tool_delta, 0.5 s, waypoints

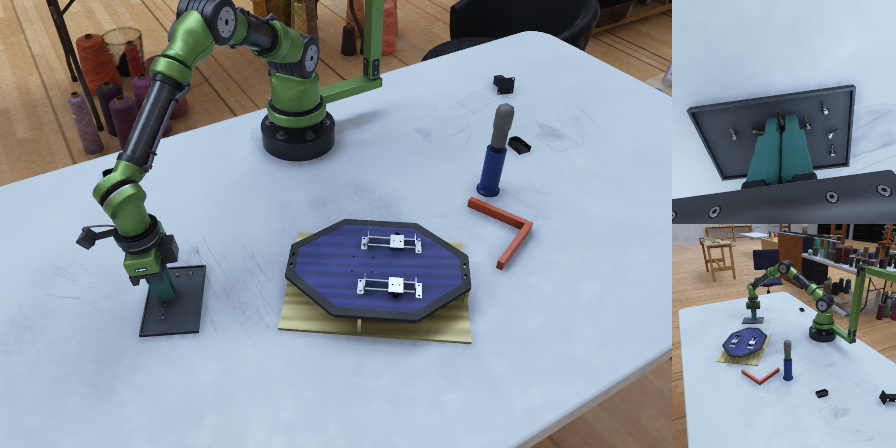R -299 752 642, 9 100 1, -12 0 99, 6. Camera 768, -1 68 73, 100 1 0

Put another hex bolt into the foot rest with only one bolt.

R481502474502500524498
